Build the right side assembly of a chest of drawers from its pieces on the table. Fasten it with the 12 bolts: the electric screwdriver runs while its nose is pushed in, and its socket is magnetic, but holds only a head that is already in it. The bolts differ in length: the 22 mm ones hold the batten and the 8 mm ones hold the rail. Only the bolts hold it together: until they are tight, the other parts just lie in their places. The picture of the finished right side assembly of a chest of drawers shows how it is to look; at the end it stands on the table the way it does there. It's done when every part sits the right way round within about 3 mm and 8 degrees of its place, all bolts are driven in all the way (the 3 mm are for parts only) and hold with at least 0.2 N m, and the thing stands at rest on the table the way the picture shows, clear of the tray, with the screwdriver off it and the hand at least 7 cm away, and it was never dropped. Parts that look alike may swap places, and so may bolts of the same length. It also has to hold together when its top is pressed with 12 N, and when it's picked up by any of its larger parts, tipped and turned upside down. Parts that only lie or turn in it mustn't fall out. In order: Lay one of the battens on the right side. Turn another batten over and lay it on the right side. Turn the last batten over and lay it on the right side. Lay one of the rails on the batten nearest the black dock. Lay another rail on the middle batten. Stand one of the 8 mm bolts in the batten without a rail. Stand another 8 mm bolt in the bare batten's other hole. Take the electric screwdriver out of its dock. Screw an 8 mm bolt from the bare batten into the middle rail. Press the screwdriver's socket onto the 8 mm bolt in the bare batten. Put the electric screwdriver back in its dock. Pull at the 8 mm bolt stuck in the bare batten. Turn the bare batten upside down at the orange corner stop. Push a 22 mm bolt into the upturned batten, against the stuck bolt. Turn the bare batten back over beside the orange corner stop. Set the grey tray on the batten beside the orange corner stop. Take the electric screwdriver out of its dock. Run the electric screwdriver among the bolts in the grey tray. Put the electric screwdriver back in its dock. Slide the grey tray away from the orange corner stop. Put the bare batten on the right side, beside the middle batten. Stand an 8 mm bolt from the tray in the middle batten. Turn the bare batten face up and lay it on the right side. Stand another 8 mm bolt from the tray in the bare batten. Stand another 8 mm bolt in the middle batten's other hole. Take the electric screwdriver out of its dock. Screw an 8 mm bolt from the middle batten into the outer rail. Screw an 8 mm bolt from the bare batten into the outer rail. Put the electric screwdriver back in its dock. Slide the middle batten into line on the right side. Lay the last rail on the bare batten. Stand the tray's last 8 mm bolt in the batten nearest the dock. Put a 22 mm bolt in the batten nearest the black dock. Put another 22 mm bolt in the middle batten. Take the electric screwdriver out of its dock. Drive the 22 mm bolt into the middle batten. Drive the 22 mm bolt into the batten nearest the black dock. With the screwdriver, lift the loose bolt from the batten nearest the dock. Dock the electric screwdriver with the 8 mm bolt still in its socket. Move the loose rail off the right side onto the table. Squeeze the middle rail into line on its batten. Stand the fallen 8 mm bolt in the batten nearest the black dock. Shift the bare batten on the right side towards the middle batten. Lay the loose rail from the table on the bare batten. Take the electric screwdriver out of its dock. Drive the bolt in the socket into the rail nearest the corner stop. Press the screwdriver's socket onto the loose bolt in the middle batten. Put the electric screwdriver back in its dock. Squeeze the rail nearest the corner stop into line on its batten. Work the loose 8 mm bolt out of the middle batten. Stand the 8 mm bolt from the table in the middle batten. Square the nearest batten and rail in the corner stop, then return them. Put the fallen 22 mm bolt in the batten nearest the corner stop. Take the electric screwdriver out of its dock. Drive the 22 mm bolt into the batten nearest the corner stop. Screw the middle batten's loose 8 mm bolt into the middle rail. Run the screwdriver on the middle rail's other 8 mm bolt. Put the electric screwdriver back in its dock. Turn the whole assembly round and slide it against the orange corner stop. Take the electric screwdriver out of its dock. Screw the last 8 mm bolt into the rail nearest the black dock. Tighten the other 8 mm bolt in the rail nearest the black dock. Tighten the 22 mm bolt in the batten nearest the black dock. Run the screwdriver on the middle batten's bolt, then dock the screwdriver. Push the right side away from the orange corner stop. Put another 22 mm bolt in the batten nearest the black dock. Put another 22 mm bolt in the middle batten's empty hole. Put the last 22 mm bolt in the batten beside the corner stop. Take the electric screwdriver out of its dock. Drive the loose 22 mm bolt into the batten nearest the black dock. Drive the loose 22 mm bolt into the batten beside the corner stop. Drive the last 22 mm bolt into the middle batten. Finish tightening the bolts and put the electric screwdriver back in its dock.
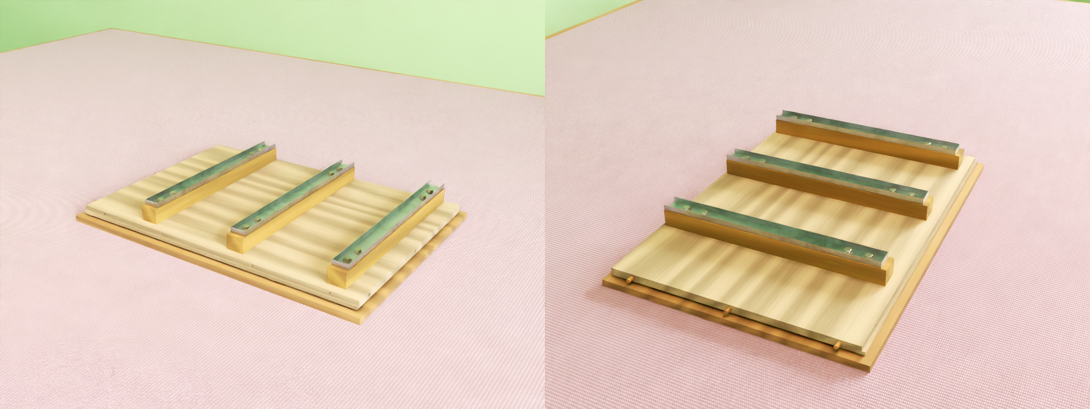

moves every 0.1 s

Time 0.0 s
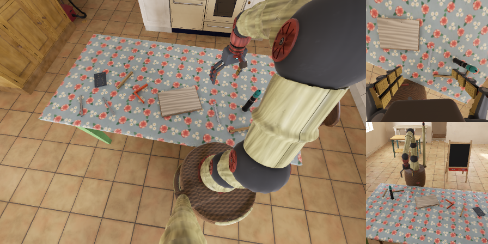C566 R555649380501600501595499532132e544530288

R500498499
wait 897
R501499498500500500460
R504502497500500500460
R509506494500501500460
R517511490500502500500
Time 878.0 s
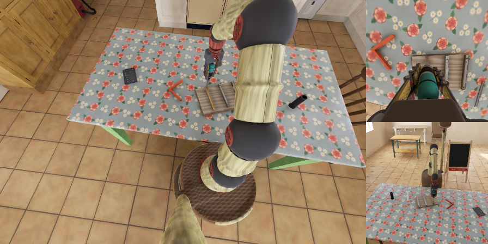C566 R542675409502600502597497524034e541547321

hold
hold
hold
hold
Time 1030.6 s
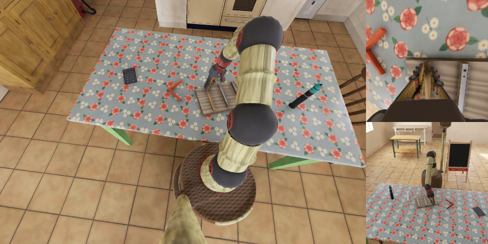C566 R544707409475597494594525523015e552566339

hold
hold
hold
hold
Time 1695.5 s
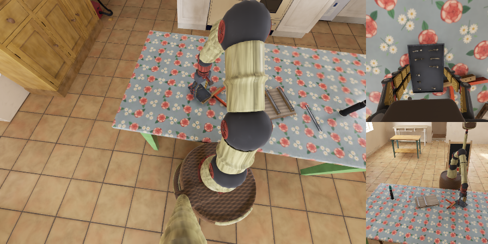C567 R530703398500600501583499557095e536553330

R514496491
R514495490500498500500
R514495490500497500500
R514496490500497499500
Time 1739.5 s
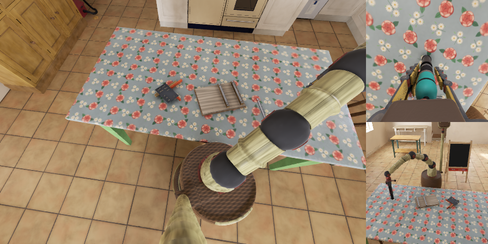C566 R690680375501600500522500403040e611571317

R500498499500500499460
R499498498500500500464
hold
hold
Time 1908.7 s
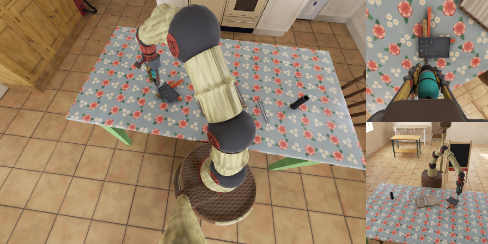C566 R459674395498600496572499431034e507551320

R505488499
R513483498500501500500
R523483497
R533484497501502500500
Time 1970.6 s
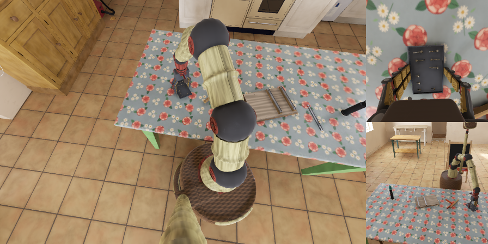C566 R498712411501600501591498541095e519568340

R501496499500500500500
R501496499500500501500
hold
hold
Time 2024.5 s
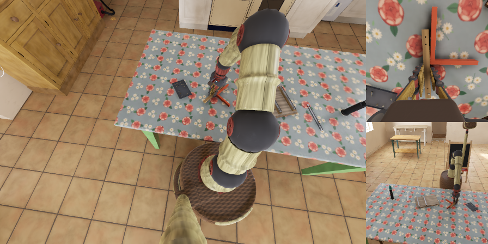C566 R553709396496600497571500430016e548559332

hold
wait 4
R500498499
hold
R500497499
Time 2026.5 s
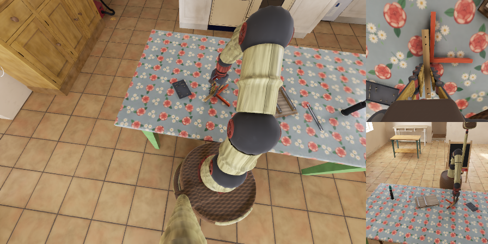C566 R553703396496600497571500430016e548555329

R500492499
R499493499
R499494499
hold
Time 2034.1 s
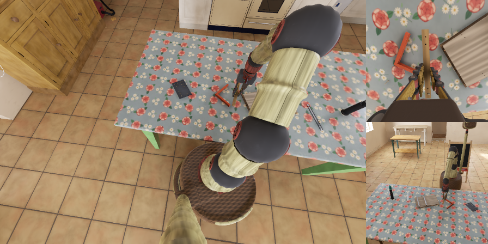C566 R591694386499600498596501471016e563550319

R551499484501481498500
R551499484501481499500
R552501484501481499500
R551502485501481499500
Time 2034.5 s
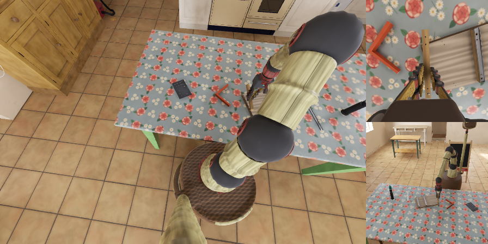C566 R613695380499600500600501498016e573551317

R548502486501482498500
R542504487501485498500
R533507490501488499500
R522511493500491499500
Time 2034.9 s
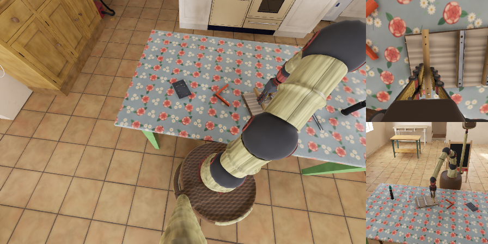C566 R629698376500600501598500519016e582555316

R513512497500495499500
R505512498500498499500
R501509499
R500506499
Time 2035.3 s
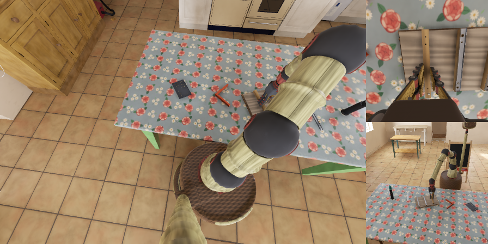C566 R631703375501600500597499522016e585558318

hold
hold
hold
hold
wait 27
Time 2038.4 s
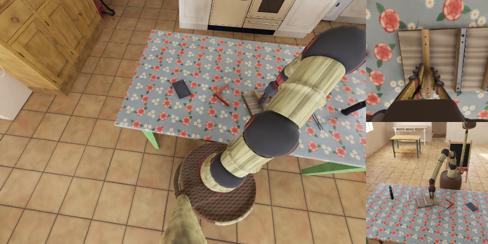C566 R632704375501600500597499522016e585559318

hold
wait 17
R499499499
R499500499
R499502499501500501500
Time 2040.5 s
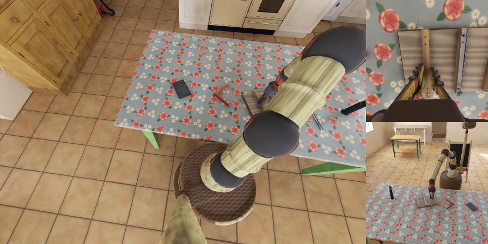C566 R631704375501600501597499522016e585559318

R499503499
R499504499502500501500
R499504499
R499503499
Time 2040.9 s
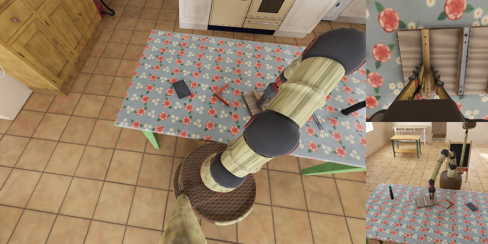C566 R631706375499600502597500522016e586560319

R499501499
R500500499
R500500499
R499500499
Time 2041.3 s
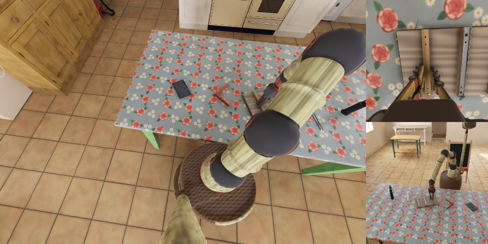C566 R631707376500600502598500522016e587560319

R499500499
hold
hold
hold
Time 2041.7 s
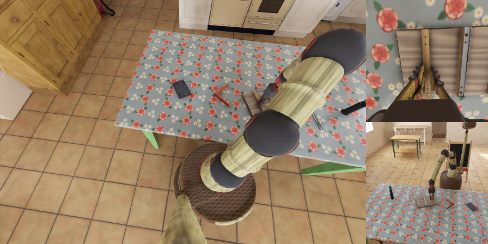C566 R632707376500600502598500522016e587561319

hold
hold
hold
hold
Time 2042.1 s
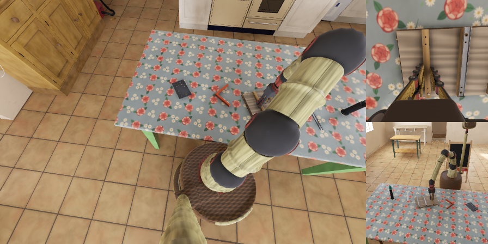C566 R632707376500600502598500522016e587561319

hold
hold
hold
hold
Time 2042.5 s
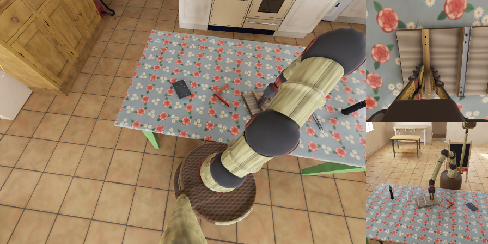C566 R632707376500600502598500522016e587561319

hold
hold
hold
hold
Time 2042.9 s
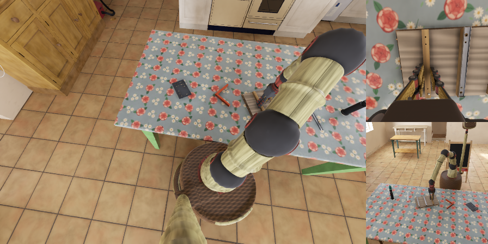C566 R632707376500600502598500522016e587561319

hold
hold
hold
hold
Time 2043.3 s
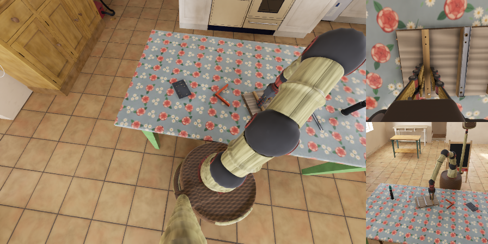C566 R632707376500600502598500522016e587561319

hold
hold
hold
hold
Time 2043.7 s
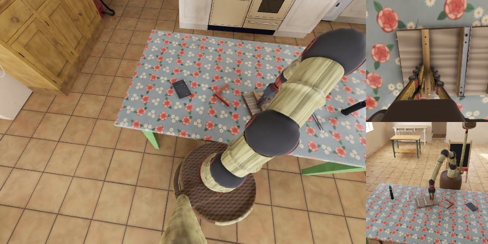C566 R631707376500600502598500522016e587561319

hold
hold
hold
hold
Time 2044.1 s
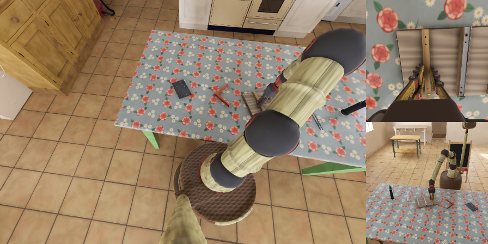C566 R631707376500600502598500522016e587561319

hold
hold
hold
hold
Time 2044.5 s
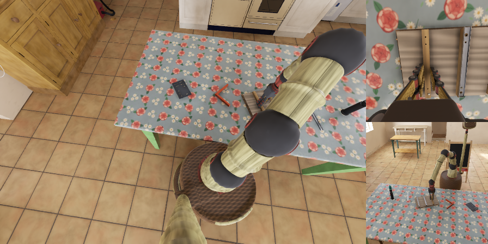C566 R631707376500600502598500522016e587561319

hold
hold
hold
hold
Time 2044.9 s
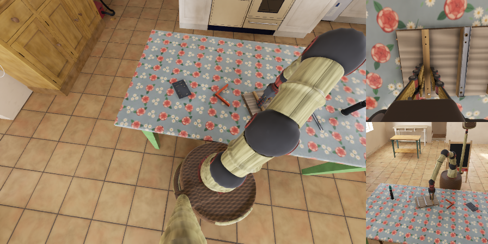C566 R631707376500600502598500522016e587561319

hold
hold
hold
hold
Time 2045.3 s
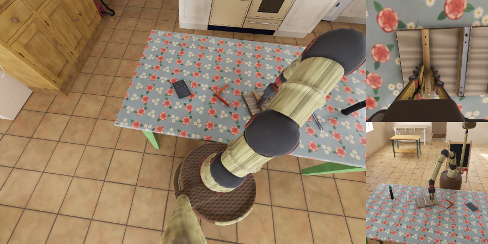C566 R631707376500600502598500522016e587561319

hold
hold
hold
hold
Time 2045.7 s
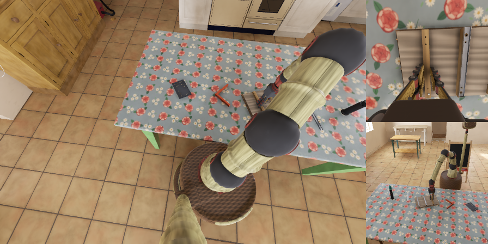C566 R631707376500600502598500522016e587561319

hold
hold
hold
hold
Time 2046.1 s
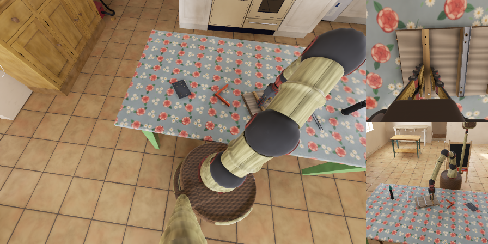C566 R631707376500600502598500522016e587561319

R499500498500500500514
hold
hold
hold
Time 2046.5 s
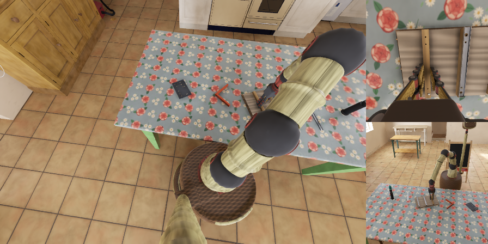C566 R632707376500600503598500522016e587561319

hold
hold
hold
hold
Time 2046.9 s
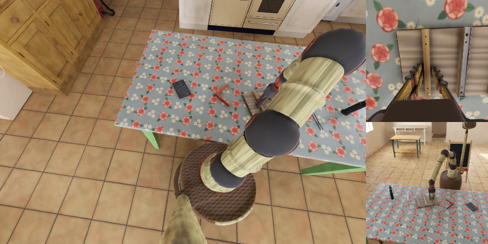C566 R631707375500600502598500522030e587561319

hold
hold
hold
hold
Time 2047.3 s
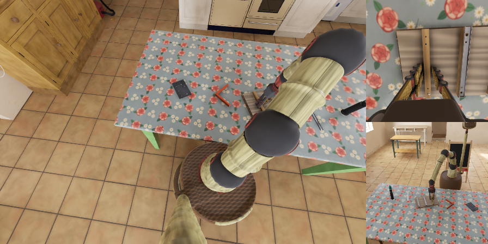C566 R631707375500600502598500522030e587561319

hold
hold
hold
hold
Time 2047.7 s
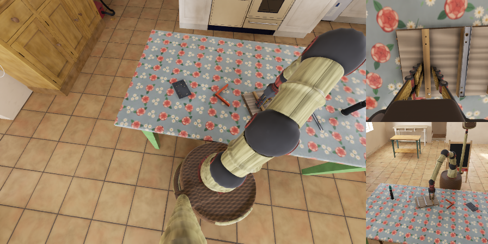C566 R631707375500600502598500522030e587561319

hold
hold
hold
hold
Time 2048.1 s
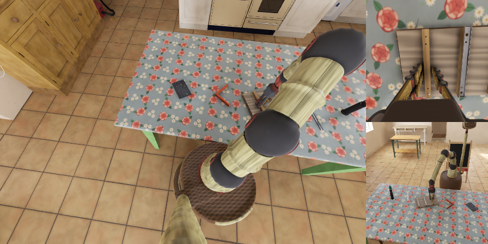C566 R631707375500600502598500522030e587561319

hold
hold
hold
hold
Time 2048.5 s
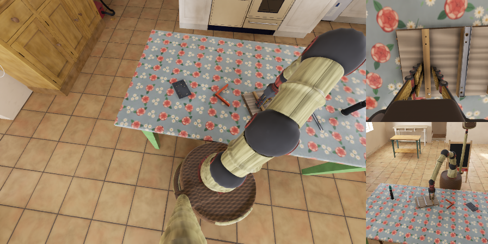C566 R631707375500600502598500522030e587561319

hold
hold
hold
hold
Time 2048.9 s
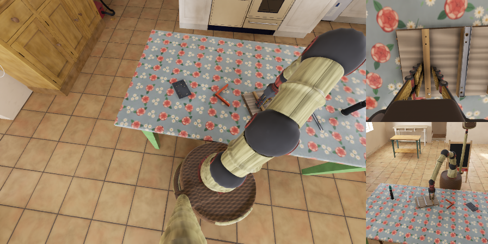C566 R631707375500600502598500522030e587561319

hold
hold
hold
hold
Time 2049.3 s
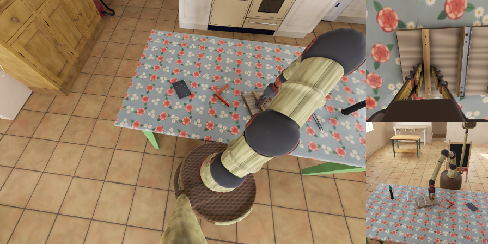C566 R631707375500600502598500522030e587561319

hold
hold
hold
hold
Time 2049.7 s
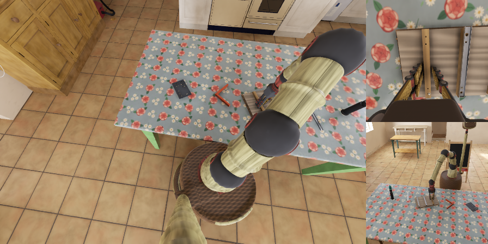C566 R631707375500600502598500522030e587561319

hold
hold
hold
hold
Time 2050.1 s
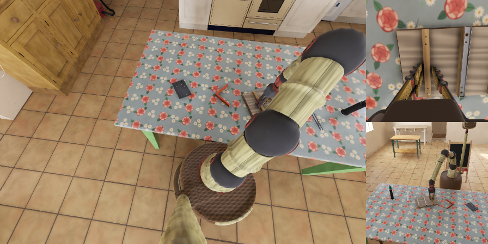C566 R631707375500600502598500522030e587561319

hold
hold
hold
hold
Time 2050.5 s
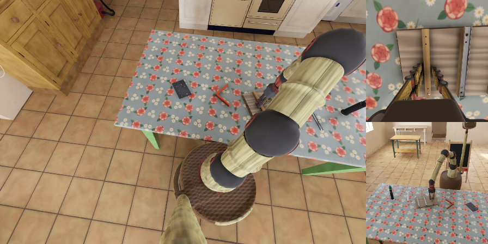C566 R631707375500600502598500522030e587561319

hold
hold
hold
hold
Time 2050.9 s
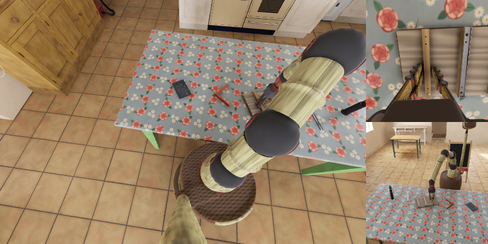C566 R631707375500600502598500522030e587561319

hold
hold
hold
hold
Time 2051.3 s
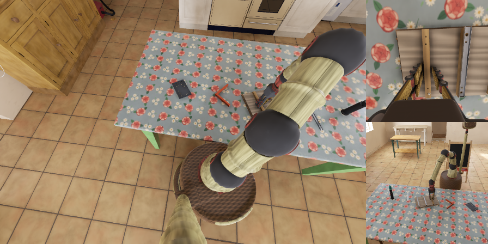C566 R631707375500600502598500522030e587561319

hold
hold
hold
hold
